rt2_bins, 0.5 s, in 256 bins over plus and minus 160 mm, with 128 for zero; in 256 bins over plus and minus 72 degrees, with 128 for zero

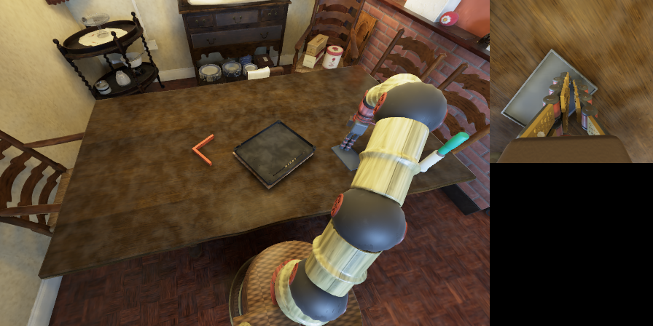R 547 -448 784, 0 0 -100, 80 -60 0, 6. Base. Camera 48 170 1528, 56 -13 -82, -22 -97 0

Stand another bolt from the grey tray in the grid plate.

0 120 171 176 123 130 141 243 128 128 128
